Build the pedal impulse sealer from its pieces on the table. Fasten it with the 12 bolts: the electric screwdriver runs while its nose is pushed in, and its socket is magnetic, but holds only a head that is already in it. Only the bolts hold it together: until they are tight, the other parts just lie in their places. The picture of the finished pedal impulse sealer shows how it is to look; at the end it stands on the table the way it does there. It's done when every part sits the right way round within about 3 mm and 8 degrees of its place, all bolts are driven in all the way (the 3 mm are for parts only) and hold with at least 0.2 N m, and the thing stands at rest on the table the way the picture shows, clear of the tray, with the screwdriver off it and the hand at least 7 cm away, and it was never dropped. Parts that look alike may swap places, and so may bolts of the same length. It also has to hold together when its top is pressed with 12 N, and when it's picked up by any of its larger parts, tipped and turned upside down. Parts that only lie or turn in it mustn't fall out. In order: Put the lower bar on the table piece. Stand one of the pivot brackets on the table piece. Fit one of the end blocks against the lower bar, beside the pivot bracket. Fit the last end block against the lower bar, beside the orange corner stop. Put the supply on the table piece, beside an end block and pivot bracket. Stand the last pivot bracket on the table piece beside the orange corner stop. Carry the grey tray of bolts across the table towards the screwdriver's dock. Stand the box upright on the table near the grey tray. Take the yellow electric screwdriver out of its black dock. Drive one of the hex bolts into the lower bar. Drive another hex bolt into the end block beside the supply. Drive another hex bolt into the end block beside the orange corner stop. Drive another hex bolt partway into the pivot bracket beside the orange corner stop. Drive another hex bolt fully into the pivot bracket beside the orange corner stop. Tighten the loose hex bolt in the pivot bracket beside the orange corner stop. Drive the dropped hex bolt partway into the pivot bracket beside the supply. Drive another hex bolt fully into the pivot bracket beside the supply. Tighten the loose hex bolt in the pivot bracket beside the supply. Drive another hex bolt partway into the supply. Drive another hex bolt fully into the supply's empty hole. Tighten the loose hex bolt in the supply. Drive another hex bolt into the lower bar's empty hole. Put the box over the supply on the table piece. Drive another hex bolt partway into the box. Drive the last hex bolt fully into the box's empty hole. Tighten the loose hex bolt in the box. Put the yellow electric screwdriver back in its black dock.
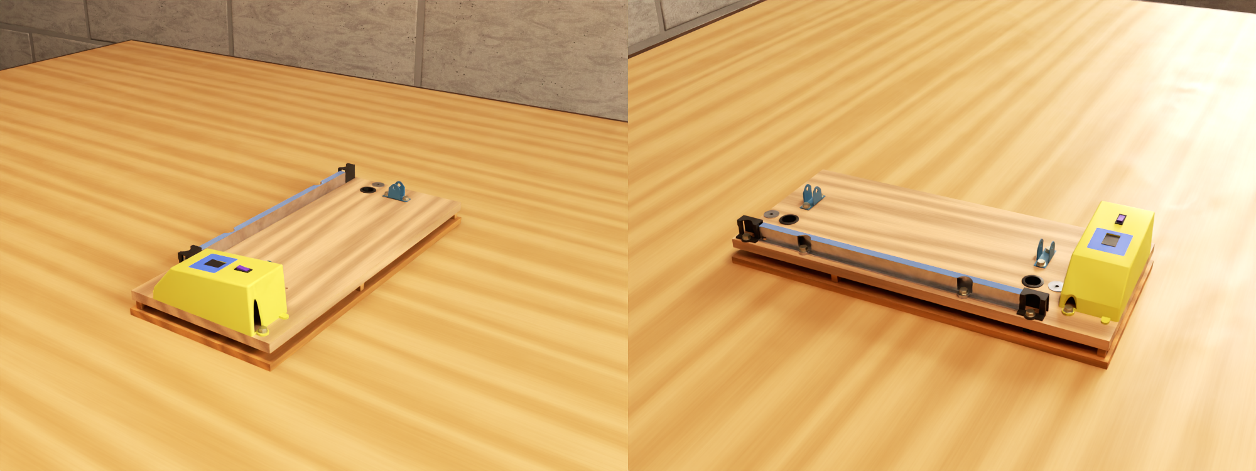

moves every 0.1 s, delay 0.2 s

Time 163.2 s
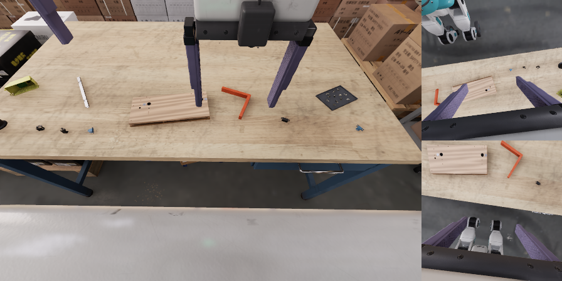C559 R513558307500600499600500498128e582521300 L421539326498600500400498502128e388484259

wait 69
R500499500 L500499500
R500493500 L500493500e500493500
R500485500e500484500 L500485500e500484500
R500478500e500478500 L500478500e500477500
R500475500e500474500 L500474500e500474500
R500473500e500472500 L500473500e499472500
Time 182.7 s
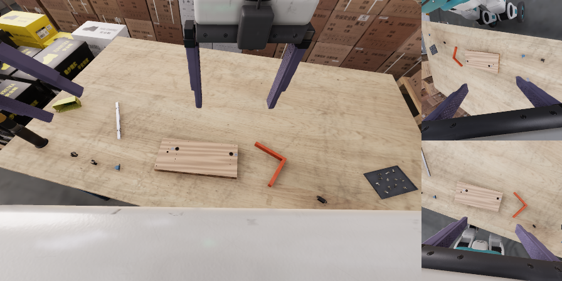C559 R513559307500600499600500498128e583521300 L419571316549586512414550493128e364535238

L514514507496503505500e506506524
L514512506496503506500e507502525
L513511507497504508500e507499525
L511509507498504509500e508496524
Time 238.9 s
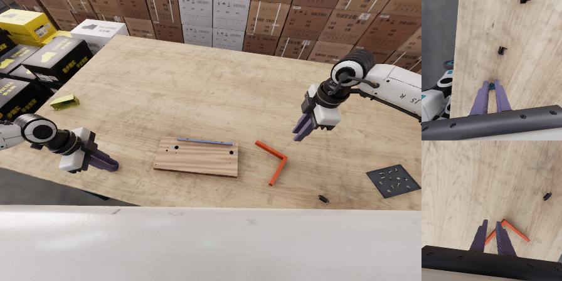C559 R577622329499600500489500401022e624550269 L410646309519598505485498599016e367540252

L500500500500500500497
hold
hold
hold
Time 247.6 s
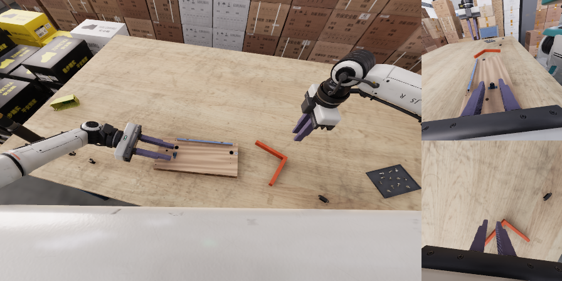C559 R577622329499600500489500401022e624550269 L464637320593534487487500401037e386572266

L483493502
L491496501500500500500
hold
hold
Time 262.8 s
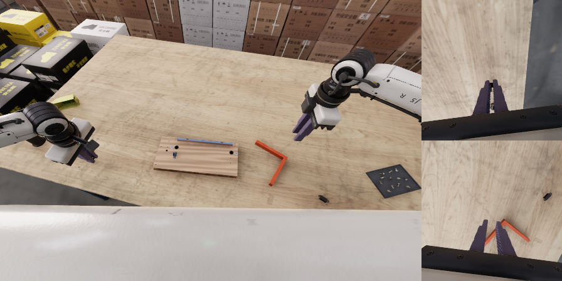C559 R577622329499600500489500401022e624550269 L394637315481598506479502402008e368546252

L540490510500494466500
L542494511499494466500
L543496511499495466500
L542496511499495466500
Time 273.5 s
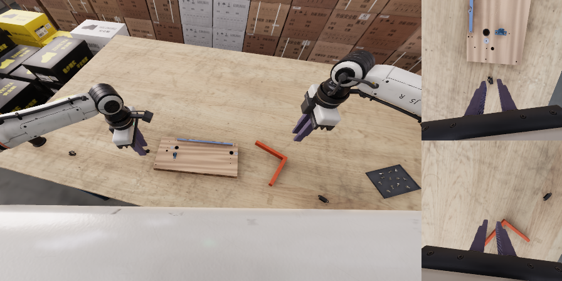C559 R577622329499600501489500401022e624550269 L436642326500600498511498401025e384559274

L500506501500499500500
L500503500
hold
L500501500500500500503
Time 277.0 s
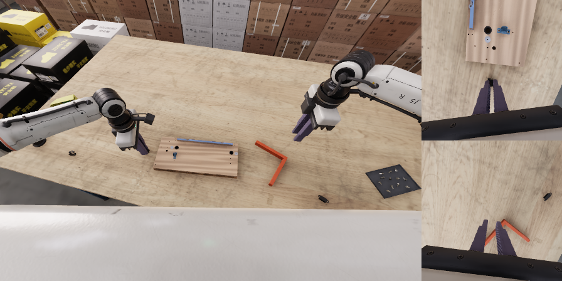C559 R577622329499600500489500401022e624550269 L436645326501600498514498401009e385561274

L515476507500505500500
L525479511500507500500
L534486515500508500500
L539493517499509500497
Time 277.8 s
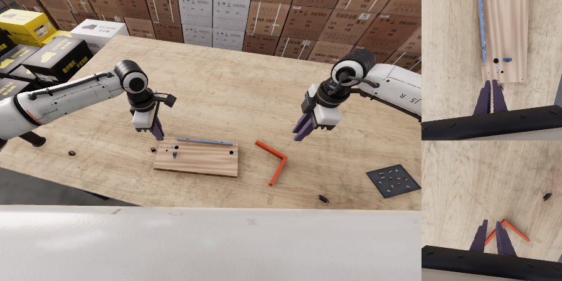C559 R577622329499600500489500401022e624550269 L456632334500600498496498400007e397559287

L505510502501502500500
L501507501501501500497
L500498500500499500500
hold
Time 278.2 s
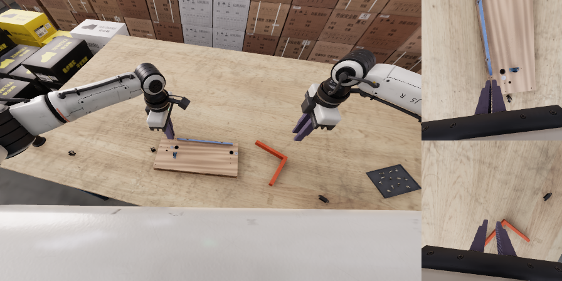C559 R577622329499600501489500401022e624550269 L463636337499600498489497401004e405561291

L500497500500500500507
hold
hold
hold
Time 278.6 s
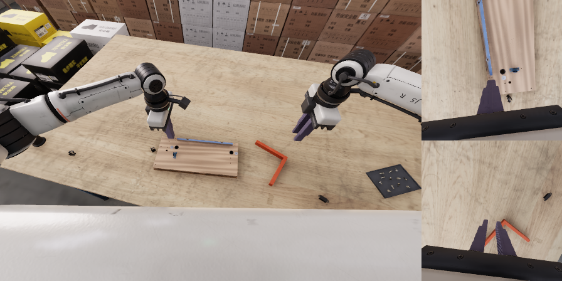C559 R577622329499600501489500401022e624550269 L463636337499600498489497401000e405561291

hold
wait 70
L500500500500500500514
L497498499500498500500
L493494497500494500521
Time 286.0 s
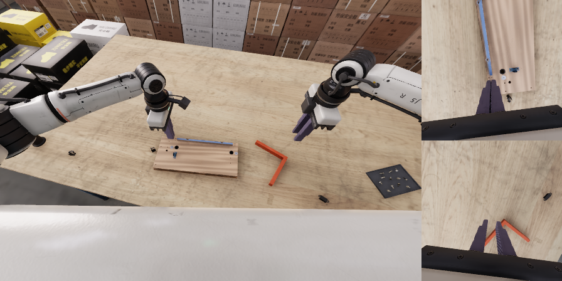C559 R577622329499600500489500401022e624550269 L463636337499600497489497401001e405561291

L486491493500488500500
L479491489500482500500
L472495486500478499500
L467502484500476500500
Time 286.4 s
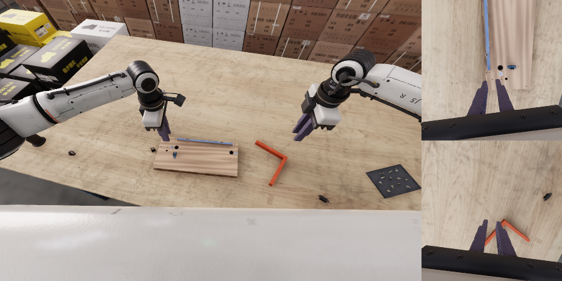C559 R577622329499600500489500401022e624550269 L458633335500600498503498400022e401560289

L470509486500477500500
L477513489500481500500
L486513493500487500500
L494511497500494500500e497500496
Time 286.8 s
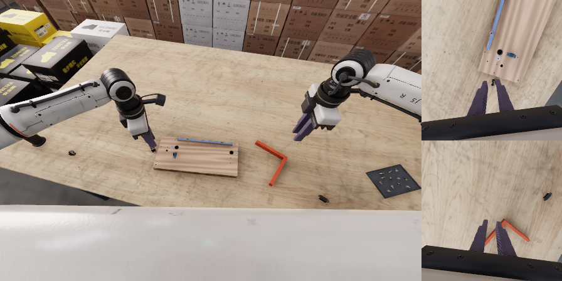C559 R577622329499600501489500401022e624550269 L445635329501600499537498407022e390560280

L498507499
hold
hold
hold
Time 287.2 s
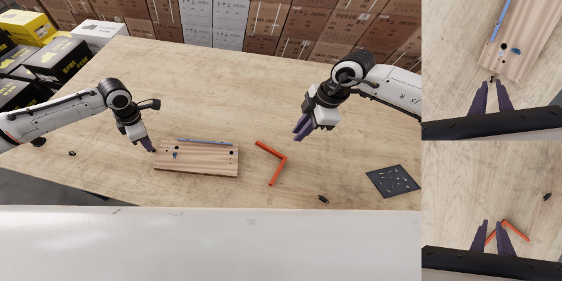C559 R577622329499600500489500401022e624550269 L442639327501600499545498411022e387561277

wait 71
L501502500
L501505500500499500500
L500509499
L500512499500499500500
L500512499500499500500
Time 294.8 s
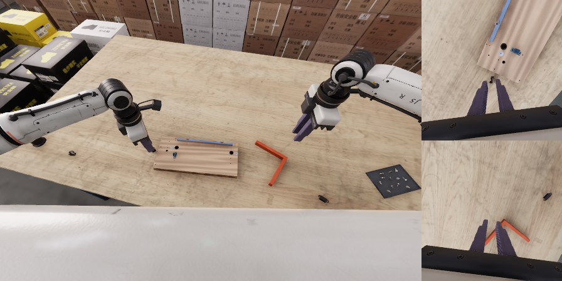C559 R577622329499600501489500401022e624550269 L442640327501600498545498411022e388562277

L500511500500499500500
L500508500
L500504500
L500502500
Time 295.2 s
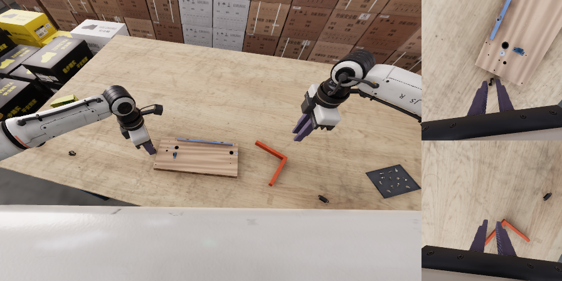C559 R577622329499600501489500401022e624550269 L442645327501600498546498411022e389564277

hold
hold
L500500500500500500497
hold
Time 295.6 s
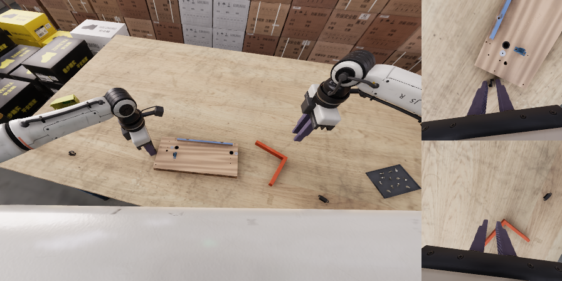C559 R577622329499600500489500401022e624550269 L442646327501600498546498411022e389564277

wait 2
L500500500500500500497
hold
L500500500500500500497
hold
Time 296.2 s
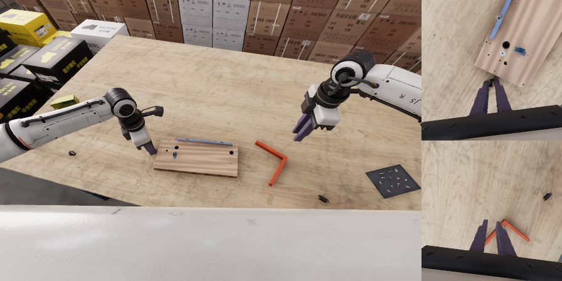C559 R577622329499600501489500401022e624550269 L442646327501600498546498411016e389564277

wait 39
L500499500
L498497500
L495496501
L491495502
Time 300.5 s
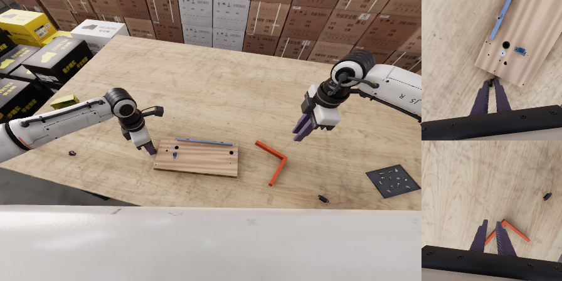C559 R577622329499600500489500401022e624550269 L442646327501600498546498411015e389564277

L488496505500503500500
L487497509500507500500
L489499513500511500500
L493500517500514500500
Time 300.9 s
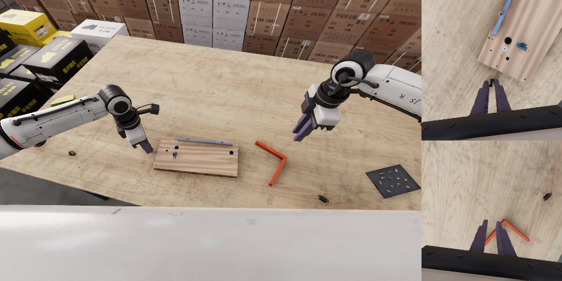C559 R577622329499600501489500401022e624550269 L439644328501600498545498411015e387563276

L495500519500516500500
L495500519500517500500
L495500519500518500500
L495500519501517500500
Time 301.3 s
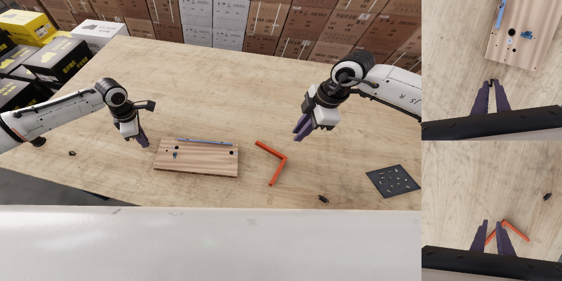C559 R577622329499600501489500401022e624550269 L435644335501600498526498403015e389562278

L495500520501517500500e508495510
L494500520500517500500
L495501518500516500500
L495502515501514500500
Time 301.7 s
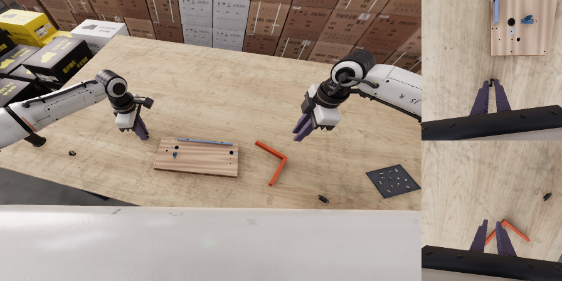C559 R577622329499600501489500401022e624550269 L433644344501600498499498400015e393561282

L496502512501511500500
L498503507500506500500
L499504503
L499504501
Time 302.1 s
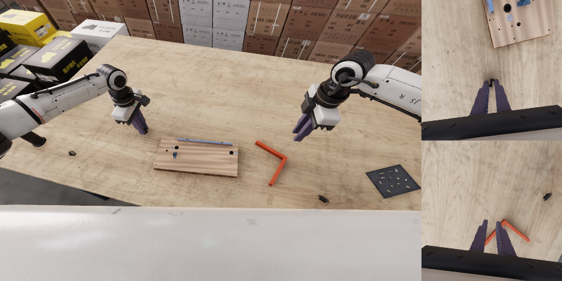C559 R577622329499600501489500401022e624550269 L431645351500600498477498403015e397560286

hold
hold
L501500500
hold
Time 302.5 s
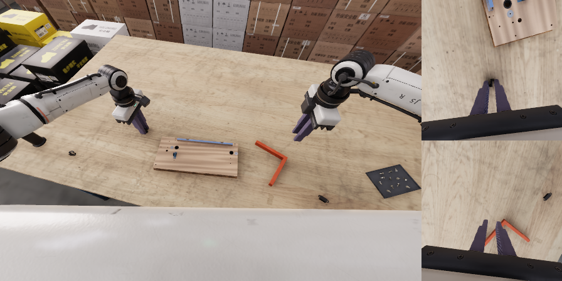C559 R577622329499600501489500401022e624550269 L430646352500600497476498403015e398561286

hold
hold
hold
L500500500500501500507
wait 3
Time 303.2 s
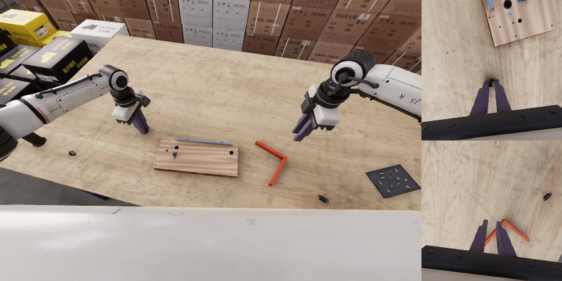C559 R577622329499600500489500401022e624550269 L430646352500600498475498403015e398561287

hold
hold
hold
L500498500
L500495499500500500503
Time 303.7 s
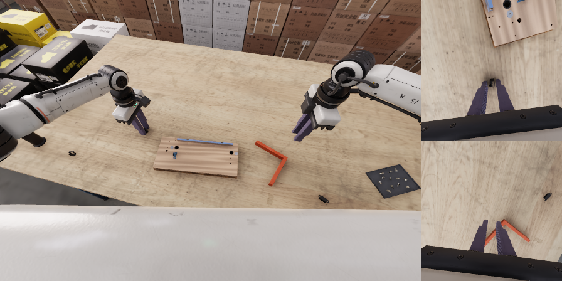C559 R577622329499600500489500401022e624550269 L430646352500600498475498403022e398561287

L500491499500500501500
L500487500501500502506
L501487500502500506500
L502491498502499511500
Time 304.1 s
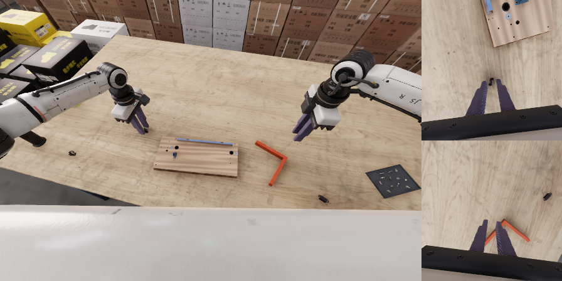C559 R577622329499600500489500401022e624550269 L431643351499600498475498403031e397560286

L505496498503500515500
L506500498504500518500
L505501498504500516500
L503500498503500511500e513499509
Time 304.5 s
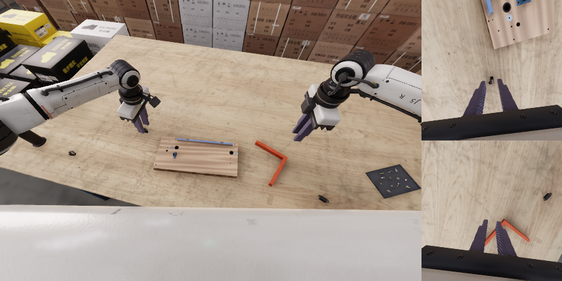C559 R577622329499600500489500401022e624550269 L432640351481598502476498403031e399559289

L501500499502500506500
hold
hold
L501501500499500500500
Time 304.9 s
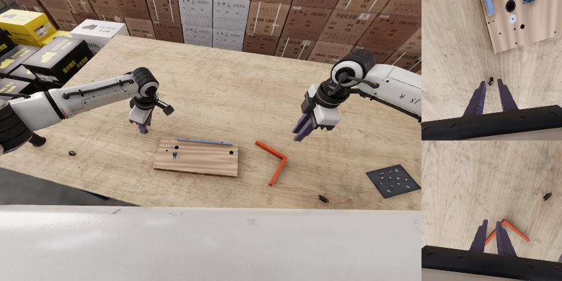C559 R577622329499600500489500401022e624550269 L433640350467594507476498403031e405559292

hold
L500500500
hold
hold
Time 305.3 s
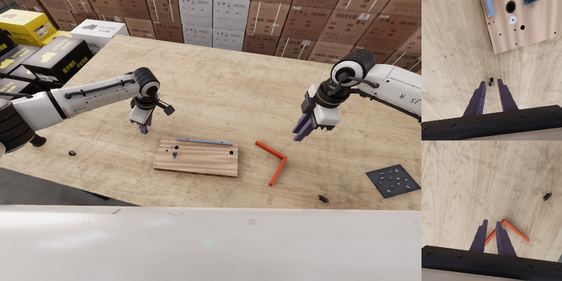C559 R577622329499600501489500401022e624550269 L434640350467594506476498403031e405559292

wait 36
L500501500
L500504500
L501508500500499500500
L500511499
L500511499500499500500
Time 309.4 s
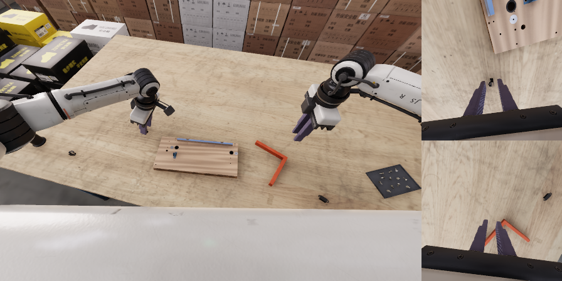C559 R577622329499600501489500401022e624550269 L434641350467594506477498403031e405559292

L500508500
L501504500
L501502500
hold
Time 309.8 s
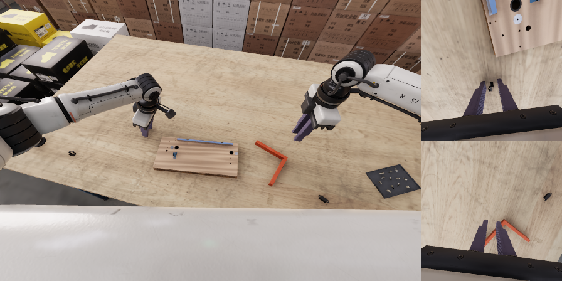C559 R577622329499600501489500401022e624550269 L434645350467594505478498402031e407561292

hold
L499500500500500500497
hold
L500500500
L500500500500500500497
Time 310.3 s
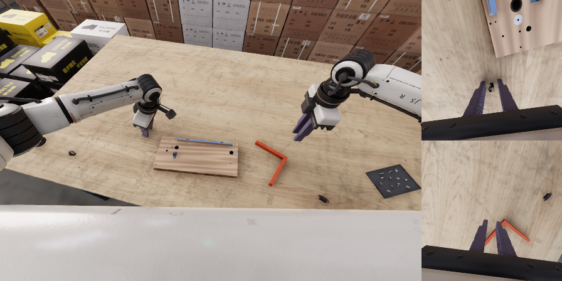C559 R577622329499600501489500401022e624550269 L434646350467594505478498402031e407561292

hold
L500500500500500500497
hold
L500500500500500500497
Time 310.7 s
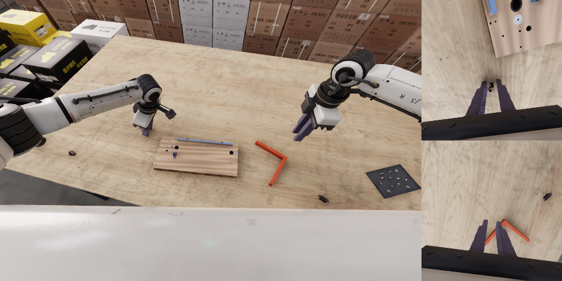C559 R577622329499600500489500401022e624550269 L434646350467594505478498402022e407561292

hold
L500500500500500500497
hold
L500500500500500500497
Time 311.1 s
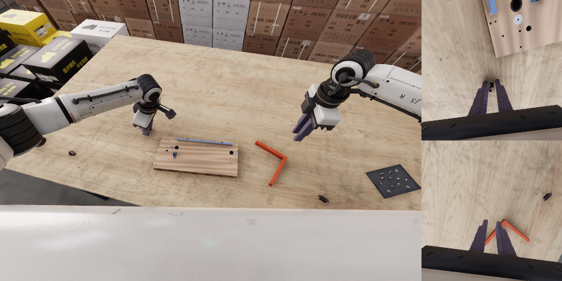C559 R577622329499600501489500401022e624550269 L434646350467594505478498402016e407561292

hold
L500500500500500500497
hold
L500500500500500500497
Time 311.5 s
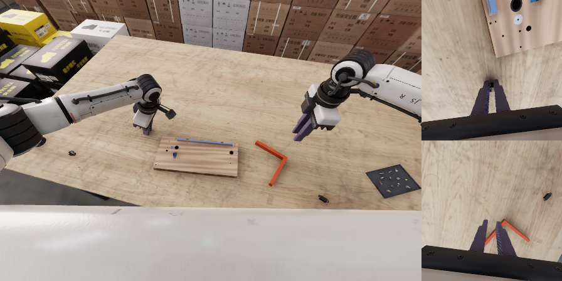C559 R577622329499600501489500401022e624550269 L434646350467594505478498402010e407561292

hold
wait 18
L500499500
L500495500
L501490499500500499500
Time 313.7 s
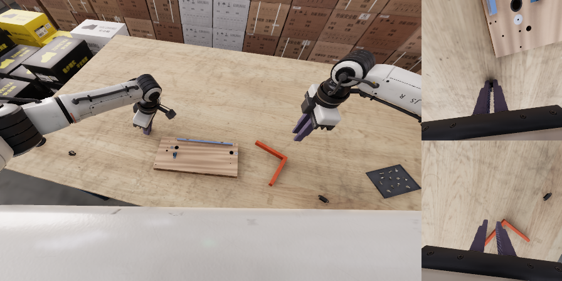C559 R577622329499600500489500401022e624550269 L434646350467594505478498402008e407561292

L506484497499500494500
L512479494497500488500
L521477488495500480500
L530479482493500474500e476494486
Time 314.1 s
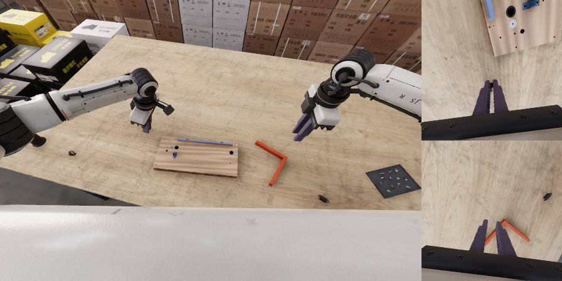C559 R577622329499600500489500401022e624550269 L435640349473596504478498403008e405560291

L537485477492500470500
L543490474492500467500
L546495472492500466500
L547496472492500467500
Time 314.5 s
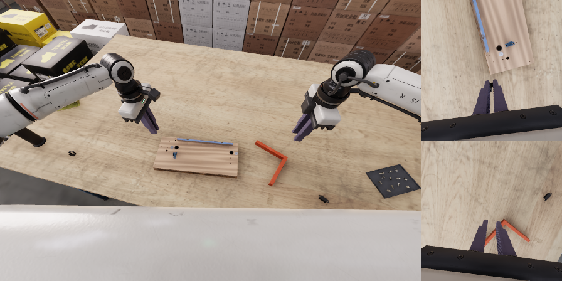C559 R577622329499600500489500401022e624550269 L449632340513599494476497403008e395558286

L547496472492500467500
L545496472492500466500
L541497474492500466500
L536500477493500468500e509529484
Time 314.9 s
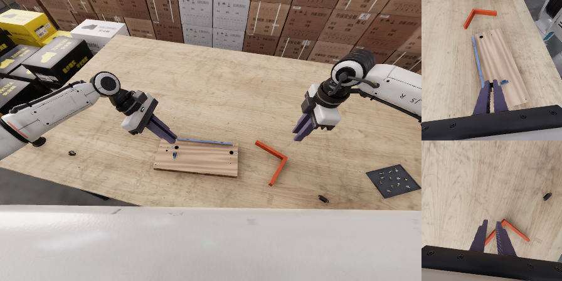C559 R577622329498600501489500401022e624550269 L469630328559579483475498403008e390566276

L529504482494500472500
L521508488495500478500
L512513493497500486500
L505514496498500493500
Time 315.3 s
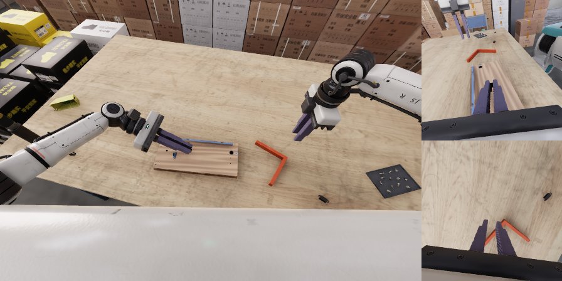C559 R577622329499600501489500401022e624550269 L483632319587543476474499403008e393579269

L502511498
L501507499
L500504500
hold
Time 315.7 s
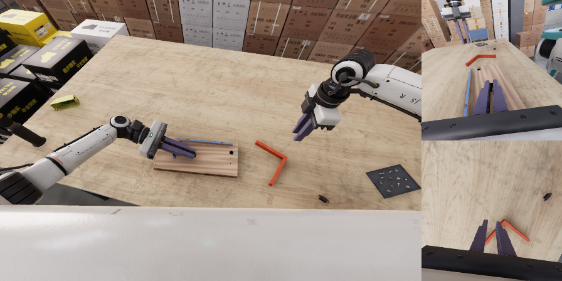C559 R577622329499600501489500401022e624550269 L486637317591533475474500403008e399585268

hold
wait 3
L500501500
L500503500
L500504500
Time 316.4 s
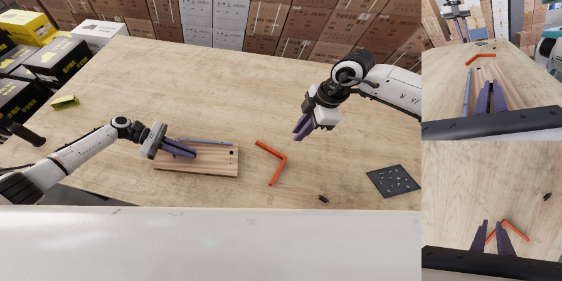C559 R577622329499600500489500401022e624550269 L486637317591534475474499403008e400585268

L500503500
hold
L500501500
hold
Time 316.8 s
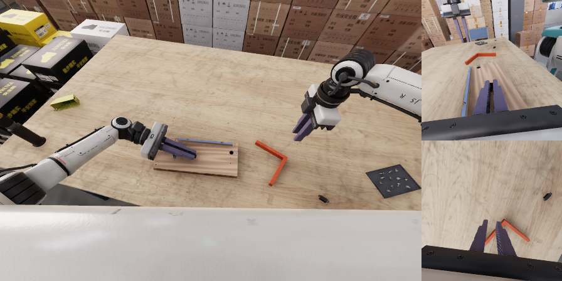C559 R577622329499600500489500401022e624550269 L486639318591534475474499403008e401586268

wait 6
L500500500500500499523
hold
hold
hold
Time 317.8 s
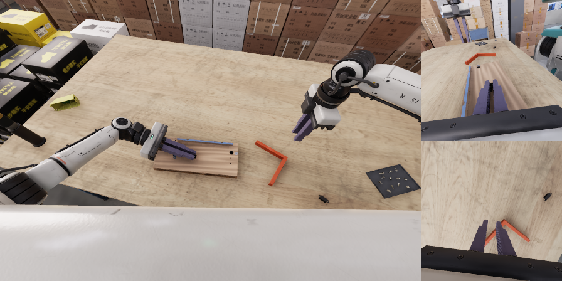C559 R577622329499600501489500401022e624550269 L486639318591533475474500403008e401586268

hold
L501500500
hold
L500496500
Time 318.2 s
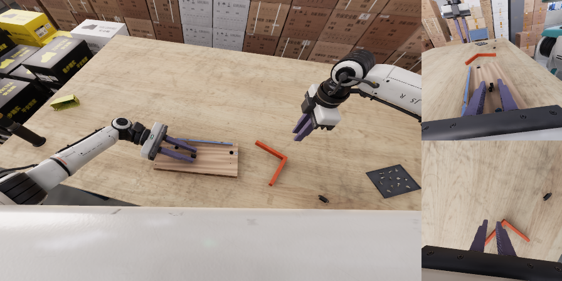C559 R577622329499600500489500401022e624550269 L486639318591533475474500403031e401586268

L500492500500500501500
L500489500501500504500
L500488500502500509497
L499493500505500518500
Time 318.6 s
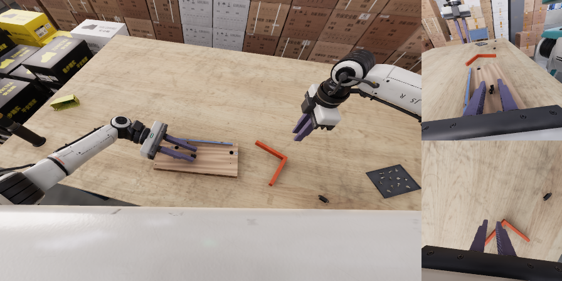C559 R577622329499600500489500401022e624550269 L486637317591534475474499403031e400585268

L499500500506500526500
L500503500507501531497
L499504500508501534500
L498504500508500535500
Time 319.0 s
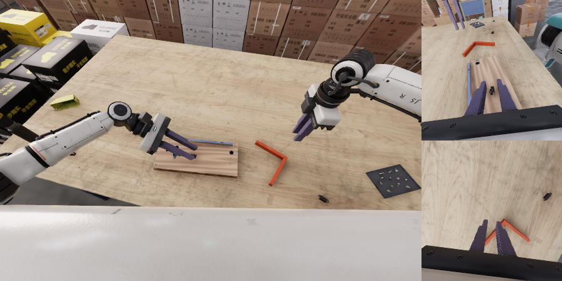C559 R578622329499600500489500401022e624550269 L486634317575563479474499403025e393577270

L497504501508499535500e522479535
L495502502508499534500
L494501502508500531500
L496500502506500524503
